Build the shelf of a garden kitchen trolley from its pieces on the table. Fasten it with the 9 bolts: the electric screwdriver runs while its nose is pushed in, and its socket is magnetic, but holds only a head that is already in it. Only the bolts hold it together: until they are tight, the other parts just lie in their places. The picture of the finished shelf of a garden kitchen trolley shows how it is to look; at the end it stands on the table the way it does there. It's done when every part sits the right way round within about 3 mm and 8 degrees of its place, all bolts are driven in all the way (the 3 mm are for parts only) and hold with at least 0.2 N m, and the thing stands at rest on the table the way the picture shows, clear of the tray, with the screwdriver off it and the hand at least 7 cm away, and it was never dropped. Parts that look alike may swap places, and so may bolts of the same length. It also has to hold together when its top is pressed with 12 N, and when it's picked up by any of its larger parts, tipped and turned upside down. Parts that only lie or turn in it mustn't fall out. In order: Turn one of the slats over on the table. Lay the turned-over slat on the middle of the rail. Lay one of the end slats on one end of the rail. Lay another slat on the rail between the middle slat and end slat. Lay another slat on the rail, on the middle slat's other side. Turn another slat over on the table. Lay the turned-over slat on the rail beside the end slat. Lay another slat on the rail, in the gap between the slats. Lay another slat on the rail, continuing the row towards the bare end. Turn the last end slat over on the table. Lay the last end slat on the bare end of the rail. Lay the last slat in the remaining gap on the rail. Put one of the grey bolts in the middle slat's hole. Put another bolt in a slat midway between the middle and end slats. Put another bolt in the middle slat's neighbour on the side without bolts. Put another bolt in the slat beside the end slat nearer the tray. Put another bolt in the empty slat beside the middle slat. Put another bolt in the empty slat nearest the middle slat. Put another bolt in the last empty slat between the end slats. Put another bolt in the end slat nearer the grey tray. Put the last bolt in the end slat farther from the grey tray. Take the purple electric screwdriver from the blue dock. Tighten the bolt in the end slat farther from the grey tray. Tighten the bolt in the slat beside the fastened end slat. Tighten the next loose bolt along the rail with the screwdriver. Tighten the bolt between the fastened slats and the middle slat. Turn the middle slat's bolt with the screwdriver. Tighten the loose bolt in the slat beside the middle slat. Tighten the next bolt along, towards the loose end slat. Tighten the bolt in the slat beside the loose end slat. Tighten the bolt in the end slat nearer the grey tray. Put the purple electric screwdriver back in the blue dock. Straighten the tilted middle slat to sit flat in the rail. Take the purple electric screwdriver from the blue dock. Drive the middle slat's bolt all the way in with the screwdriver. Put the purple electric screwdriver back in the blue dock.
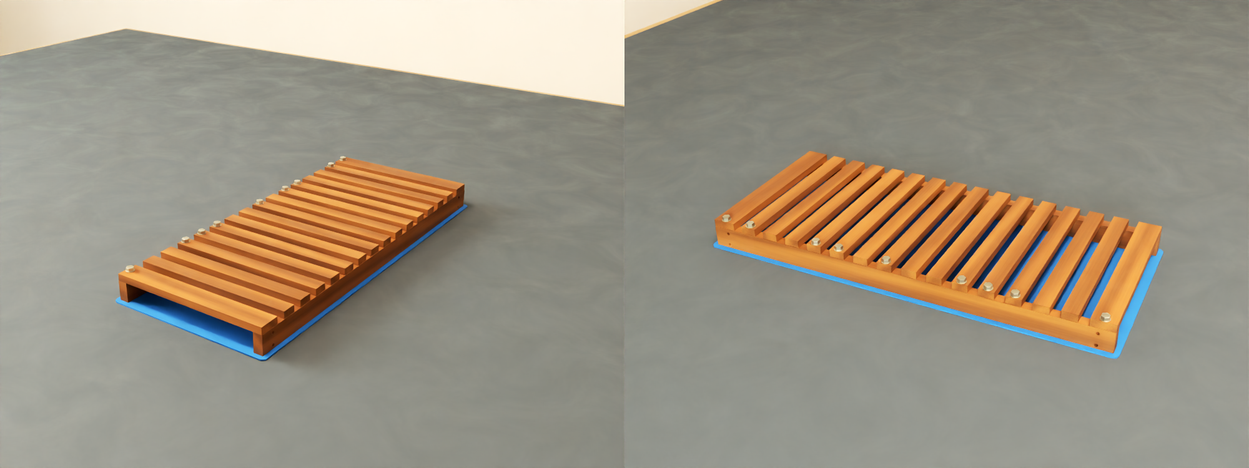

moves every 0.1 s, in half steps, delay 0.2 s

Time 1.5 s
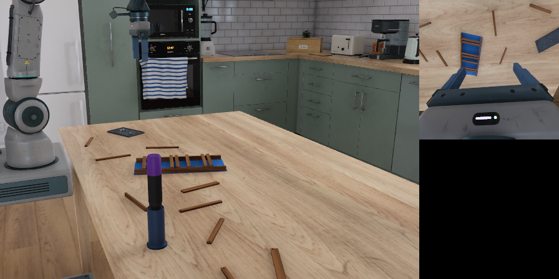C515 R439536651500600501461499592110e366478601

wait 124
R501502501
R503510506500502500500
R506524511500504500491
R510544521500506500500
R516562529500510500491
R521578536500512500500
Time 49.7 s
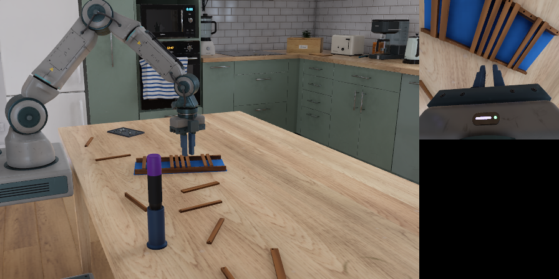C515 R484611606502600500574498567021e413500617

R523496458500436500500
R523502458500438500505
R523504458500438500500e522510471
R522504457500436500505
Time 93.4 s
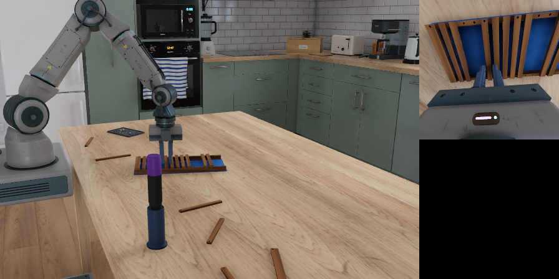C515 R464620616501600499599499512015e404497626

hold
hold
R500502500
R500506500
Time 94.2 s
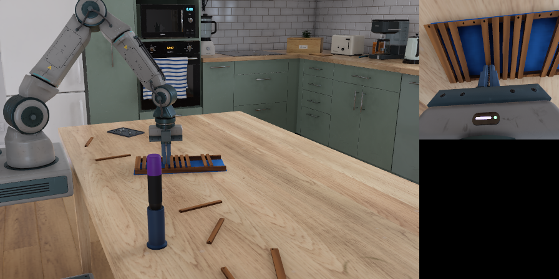C515 R464622616501600499599499512002e405498627

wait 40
R500502500
R500496500500500500505
R501484496500498500500
R505470489500494500504
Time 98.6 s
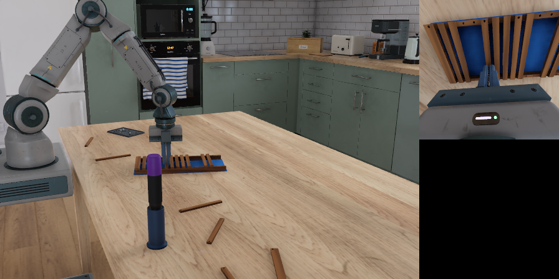C515 R464621616501600499599499512004e405498627

R512462476500482500500
R522460460500470500505
R530464443500456500500
R535468431500446500505
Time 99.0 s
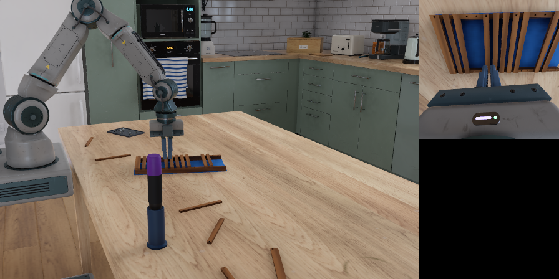C515 R466614611501600499597499525011e403495622

R536474424500440500500
R538478420500440500505
R538480420500440500500
R540482423500438500505
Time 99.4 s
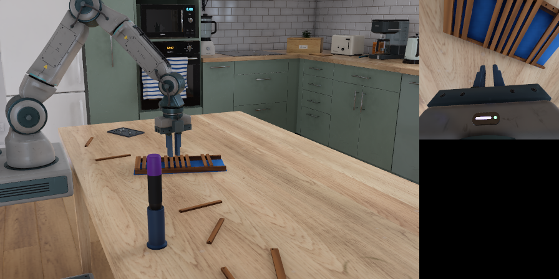C515 R473608596502600500579499562021e407494611

R542488421500438500500
R540494420500438500505
R540502417500438500500
R542508418500438500505
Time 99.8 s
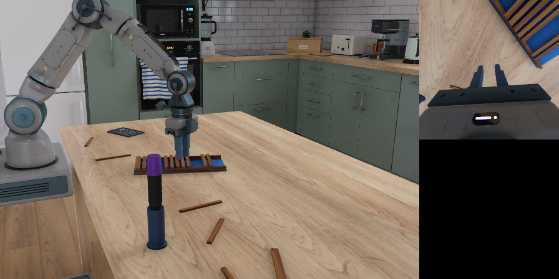C515 R482605579501600501543499590031e413496601

R542514418500438500500
R542516421499438499505
R540520423499440499500
R540526423500440500505
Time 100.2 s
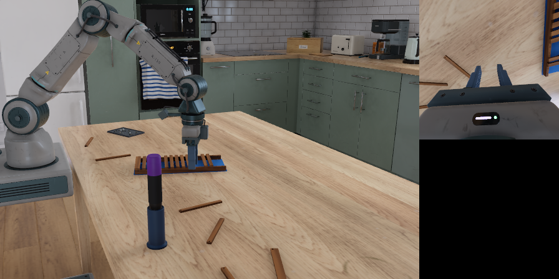C515 R490608562500600501499499600041e420503589

R536528427500444500500
R530524437501450499500
R521518454500464497500
R513512469499476499500
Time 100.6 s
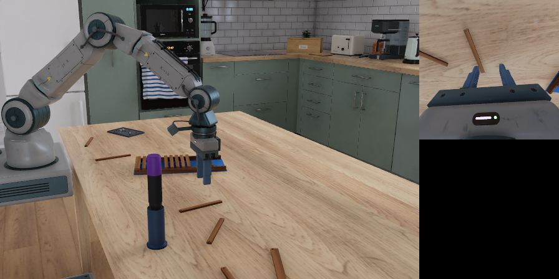C515 R497613547500600502459498591046e427512576

R505506483499488499500
R501502493500496500500
R500500500
hold
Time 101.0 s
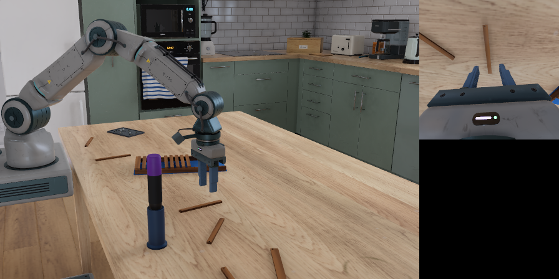C515 R499615542500600502449499586046e428514573

hold
hold
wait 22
R500502500500500500495
R501510501
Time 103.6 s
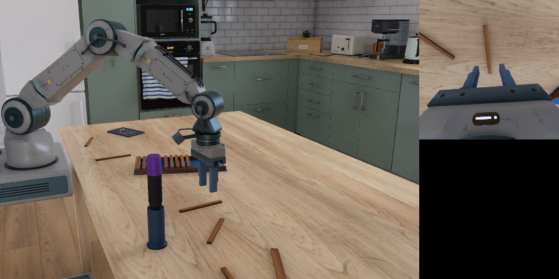C515 R499615542500600502449499586046e428514573

R501520501500500500488
R504536501
R507544501500500500493
R506544503
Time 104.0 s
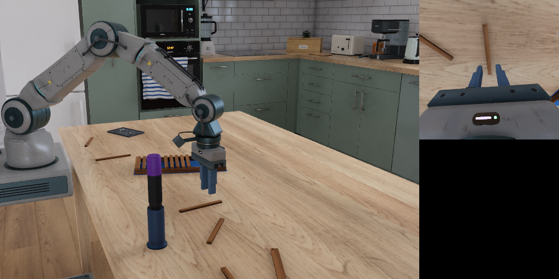C515 R499619542500600502449499586030e430516573

R504536501
R501524501
R501514501
R499508501
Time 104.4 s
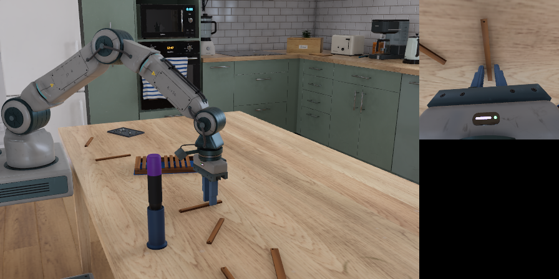C515 R500627543500600502449498586023e433521572

hold
R500504500500498500500
hold
hold
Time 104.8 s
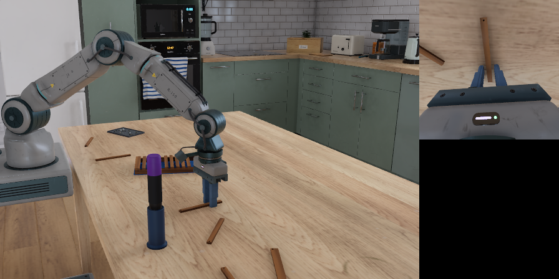C515 R500627543500600501449499586023e433521572

hold
hold
R500502500
R500498500
R500494500
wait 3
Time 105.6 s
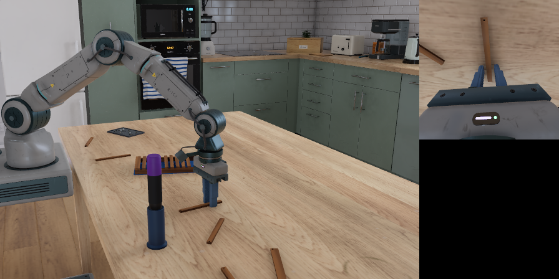C515 R500627543500600501448499586023e433521572

hold
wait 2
R500500500500500500486
hold
hold
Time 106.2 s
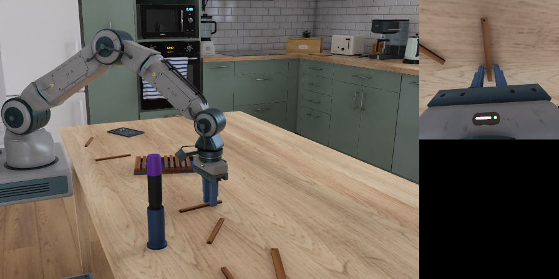C515 R500627543500600501448499586011e433521572

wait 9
R500496500
R499490501
R499480501500502500500
R499468501500504500500
R497458511500510500500e489478520
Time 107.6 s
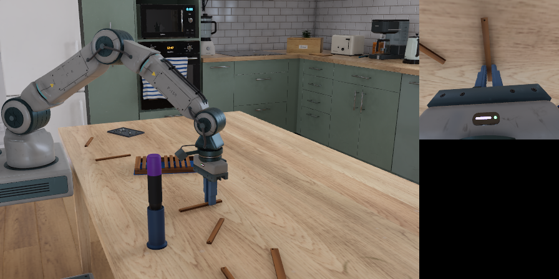C515 R500625543500600502449499586011e432519572

R495454528500520500500
R491458550500534500500
R489462564500546500500
R485468574500554500500
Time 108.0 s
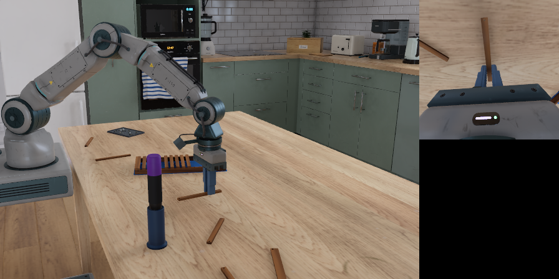C515 R500617547501600501458499591011e429514578

R484474581500560500500
R482480583501562501500
R484482584501562501500
R485486582500562500500
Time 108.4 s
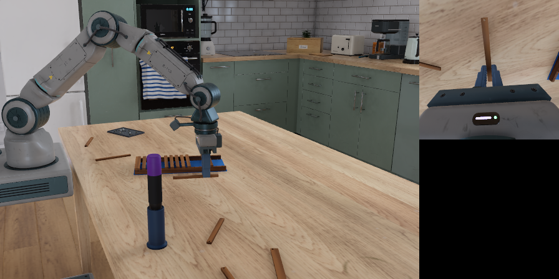C515 R497611563501600501498499600011e425507591

R486492581499562501500
R486496581501562501500
R486498581501560501500
R486502581500560500500
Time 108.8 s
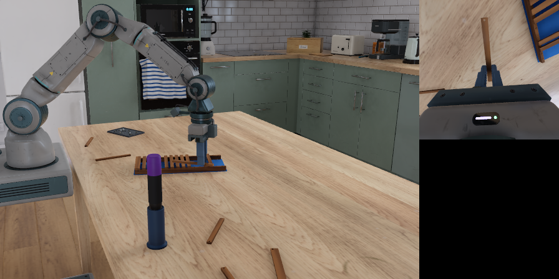C515 R494608580501600501542499591011e421504603

R485510582500562500500
R485516582500562500500
R484520581500562500500
R485524577500560500500
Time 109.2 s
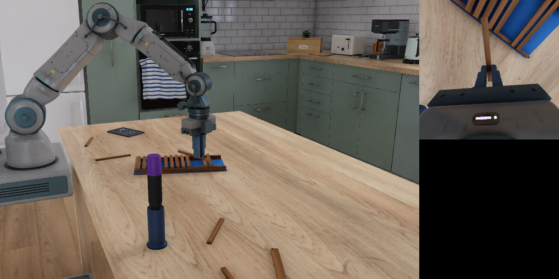C515 R492609597502600500578499563011e418504615

R488528571500556500500
R490528557500546500500
R491528544500534500500
R494524527500520500500
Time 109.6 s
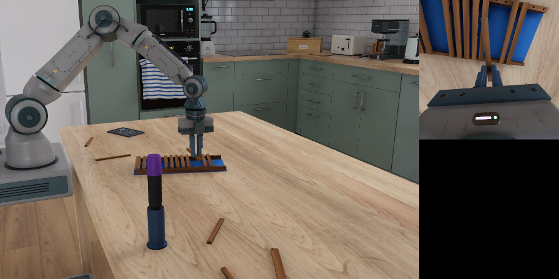C515 R489615613501600500597499525011e417507626

R496518516500510500500
R497510506
hold
hold
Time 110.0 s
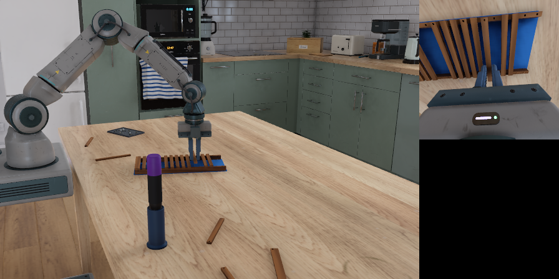C515 R488619618501600499599499512011e417509630

hold
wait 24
R500504500
R499508501
R499508501
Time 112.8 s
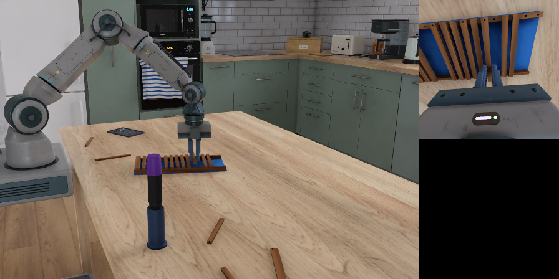C515 R488619618501600499599499512011e417509629

R499508501
R499506501
R499506501
hold
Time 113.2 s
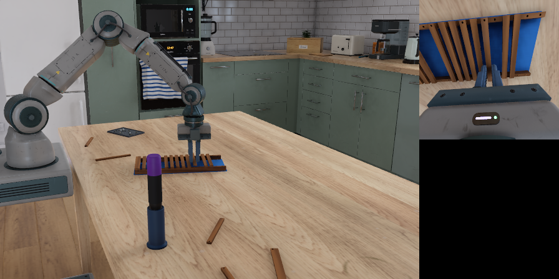C515 R487621618501600499599499512011e418509630

hold
hold
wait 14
R500500500500500500505
R500500500500500500504
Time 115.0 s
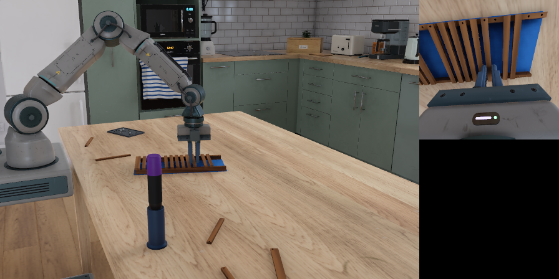C515 R487622618501600499599499512011e418510630

hold
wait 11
R500496500
R500494500
R500494500
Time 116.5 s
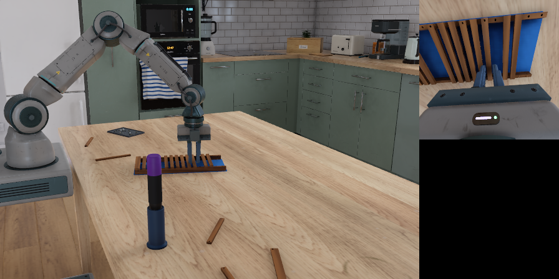C515 R487622618501600499599499512015e418509630

hold
hold
R500500500500500500491
hold
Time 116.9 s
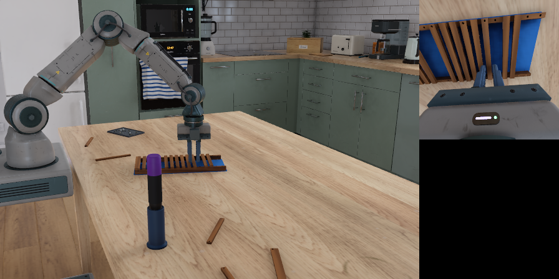C515 R487621618501600499599499512015e417509630

hold
hold
hold
R500504500
R500508500
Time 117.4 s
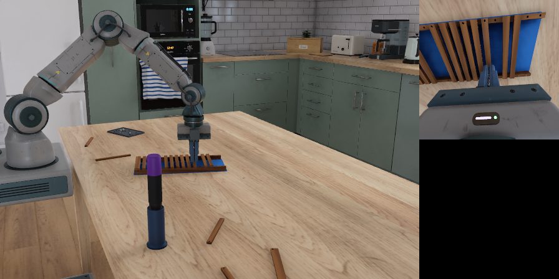C515 R487621618501600499599499512002e417509630

R500510500
R500508500
R499508499
Re502506507
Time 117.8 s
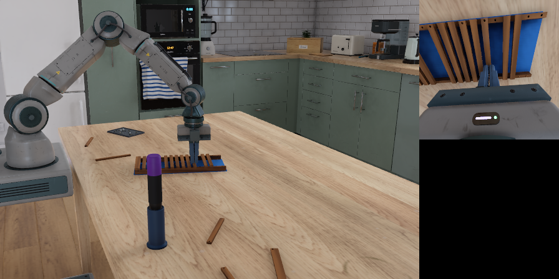C515 R487622619501600499599499512002e418510630

hold
hold
hold
hold
